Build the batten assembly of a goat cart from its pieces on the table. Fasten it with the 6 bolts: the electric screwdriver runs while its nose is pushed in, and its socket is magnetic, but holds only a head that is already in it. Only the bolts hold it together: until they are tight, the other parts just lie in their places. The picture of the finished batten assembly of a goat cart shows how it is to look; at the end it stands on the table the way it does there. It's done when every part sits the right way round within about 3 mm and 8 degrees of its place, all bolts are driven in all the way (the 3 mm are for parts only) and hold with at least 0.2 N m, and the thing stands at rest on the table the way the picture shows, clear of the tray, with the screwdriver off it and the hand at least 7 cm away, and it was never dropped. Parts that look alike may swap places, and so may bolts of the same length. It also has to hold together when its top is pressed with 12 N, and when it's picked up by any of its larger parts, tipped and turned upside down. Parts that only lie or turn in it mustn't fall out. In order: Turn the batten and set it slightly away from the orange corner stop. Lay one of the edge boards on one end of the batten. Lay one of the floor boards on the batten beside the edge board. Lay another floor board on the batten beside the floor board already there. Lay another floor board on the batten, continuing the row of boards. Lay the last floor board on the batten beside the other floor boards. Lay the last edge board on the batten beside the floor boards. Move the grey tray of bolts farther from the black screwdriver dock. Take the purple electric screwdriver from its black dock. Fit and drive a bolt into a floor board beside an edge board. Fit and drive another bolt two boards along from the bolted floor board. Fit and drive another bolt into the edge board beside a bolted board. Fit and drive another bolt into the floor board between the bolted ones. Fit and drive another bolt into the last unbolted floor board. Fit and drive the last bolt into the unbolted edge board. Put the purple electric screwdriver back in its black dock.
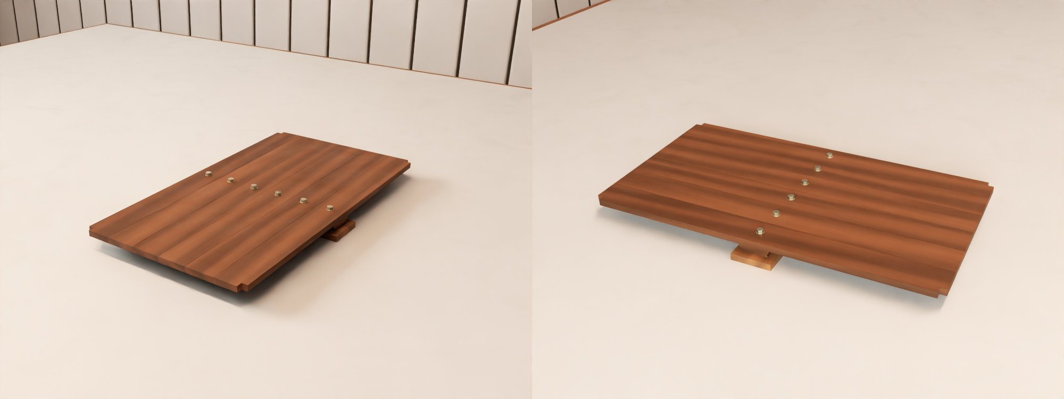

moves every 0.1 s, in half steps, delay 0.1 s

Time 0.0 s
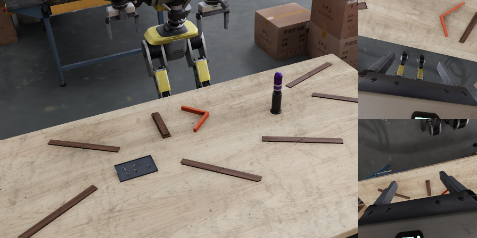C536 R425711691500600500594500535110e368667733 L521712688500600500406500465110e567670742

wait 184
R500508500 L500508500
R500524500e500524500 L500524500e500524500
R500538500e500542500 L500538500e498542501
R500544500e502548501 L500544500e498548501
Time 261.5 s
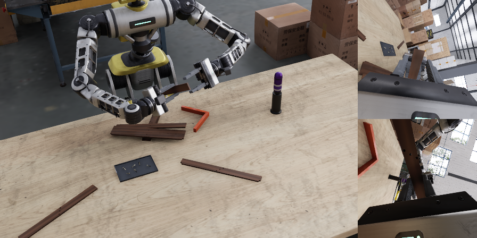C536 R479739622571500571464414536028e387736632 L491731613430502428463414534046e553742719

L492502492
L492502494
L494500493
L495500495
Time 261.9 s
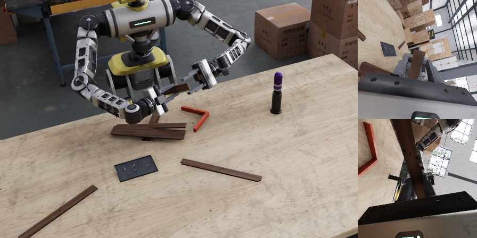C536 R479739622571500571464414536028e387736632 L489731611431503428462414533046e553741717

L497500497
hold
hold
L500500500502500499469
hold
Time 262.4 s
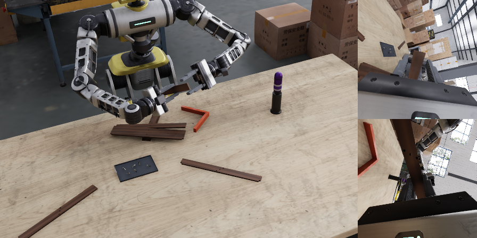C536 R479739622571500571464414536028e387736632 L488731611431503428462413533046e553741717

hold
hold
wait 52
R500500500500500500518
hold
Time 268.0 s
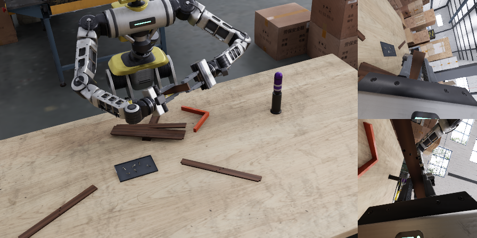C536 R479739622571500571464414536028e387736632 L488731611431504428462413532028e553741717

Re503508503
hold
R497500497
R488500485
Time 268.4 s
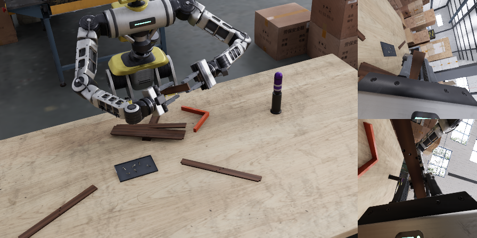C536 R479739622571500571464414536046e388737632 L488731611431504428462413532028e553741716

R474500474e503504503
R457500464496500501500
R441502466487498506500
R422500479470494512500
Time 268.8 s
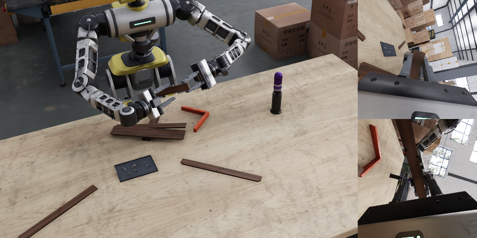C536 R471740615571503571465414538046e386735632 L489731611431504428462413532028e553741717

R410498495456492520500
R408496504448492524500
R408496506446492523500
R406494504446490523500e415448508
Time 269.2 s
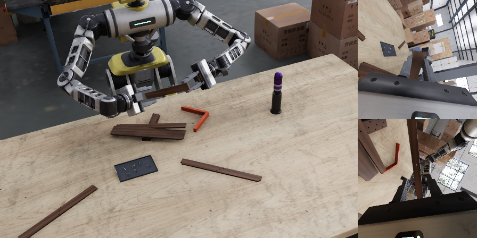C536 R452739615564537567475427564046e367727631 L488731611431504428462413532028e553741717

R403492501448490522500
R405494501448492524500
R407492500447492525500
R405488501446490523500
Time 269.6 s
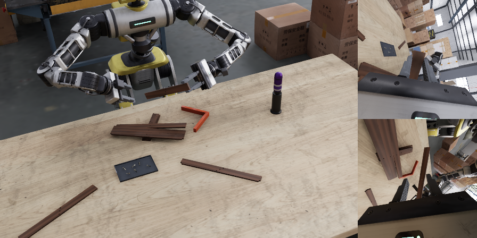C536 R431738615550572548481455587046e350717636 L488731611431504428462413532028e553741717

R404486499448490522500
R408486498450492524500
R417486497456492520500
R439492498469494515500
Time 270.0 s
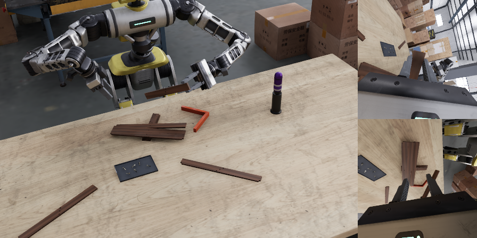C536 R410735615533593517480489597046e336710646 L488731611431504428462413532028e553741717

R462496498482496509500
R483500498491498505500
R496500501
hold
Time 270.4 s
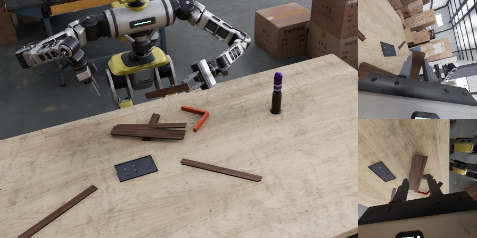C536 R403734615527596506478501598046e333709649 L488731611431504428462413532028e553741717

hold
hold
B500500498
R492500502500502500500 L493500496500502500500 B500500487
R475500507500506500500 L474500488500506500500e492500477 B500500469
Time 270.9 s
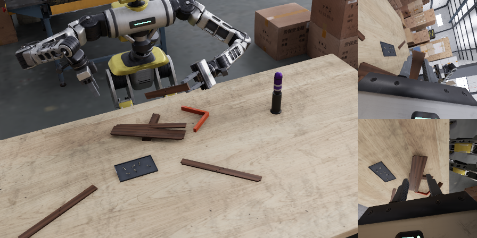C536 R401734616527596505480500598046e331708651 L486731610429504430462413533028e552741714

R456500514500512500500 L452500482500510500500 B500500453
R451500517500512500500 L443500482500512500500 B500500444
R461500517500510500500 L455500487500510500500 B500500442
R480500511 L476500496 B500500447
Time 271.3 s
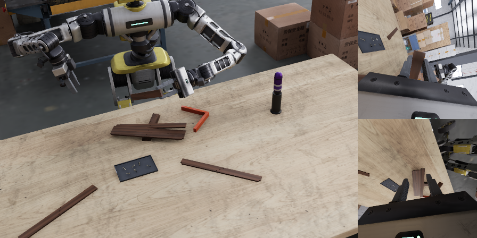C536 R374734627528596498505500600046e314706679 L455731601414504448472414541028e542742688

R500500500 L502500501500500500500 B500500459
R521500486502494499500 L530500502500494500500 B500500476
R539500475502488499500e520508449 L551500505500490500500
R546500471500488500500 L558500507500488500500
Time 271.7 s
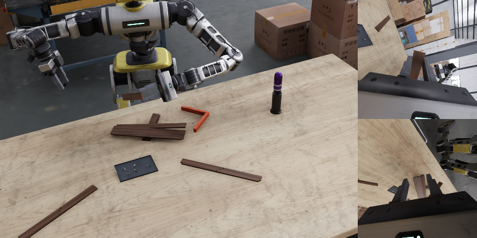C536 R369734630528596498509499600046e312707685 L449731600412504452473414543028e541742682

R536500478498490501500 L545500507501490502500
R518500489 L522500504
R507500496500498500500 L507500502500498500500
hold
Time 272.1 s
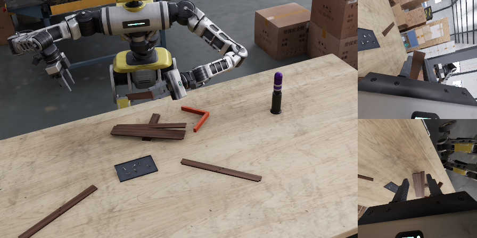C536 R375734627528596499504500600046e315708678 L456731601415503448471413541028e545741687

R500500500
hold
hold
hold
L500500500
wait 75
R504500499502504501500 L500492500
R509502495509512502500 L500476500
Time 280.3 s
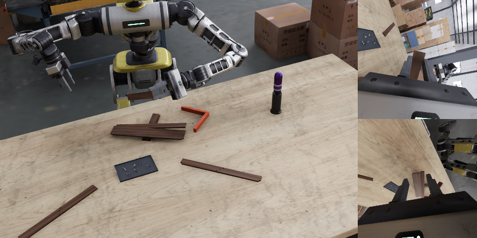C536 R375734627528596499504500600046e315708678 L456731601415504448471414541028e545741687

R516508490516524504500 L497458505499502496500
R523512484523538508500 L490438511497510488500
R528514482530548511500 L482440519493518481500
R532516481532550510500 L468464529488526470500
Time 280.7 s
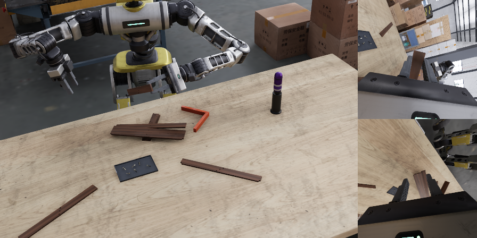C536 R379736624525597507527486595046e321709668 L455720603413507452468416545028e548732682

R534516481534552510500 L460486538486534462500
R534516481534554512500e538494457 L461498539485536460500
R534516481532552512500e535486462 L461504539485534460500e480460458
R536512478532552510500 L463506539485534460500
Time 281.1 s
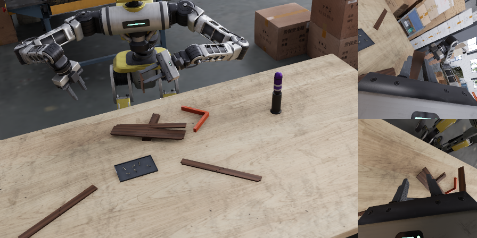C536 R386740620523595523563468571046e330709658 L447718611408529473460433562028e544724674

R536512478532554510500 L465504538485536460500
R534514479534554510500 L466506536487536460500
R536514480534552510500 L469506537485534460500
R536514480532552510500 L469508537485534460500
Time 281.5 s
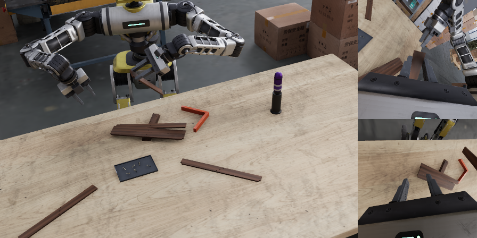C536 R394742615528589537587460530046e339710651 L439719619416554492462453580028e536715664

R538512479532552510500 L468508535485534460500
R540512479532554510500e534502481 L469508533485534459500
R539512477532554512500 L472508534485534459500
R539512477534552510500 L474506534485534460500
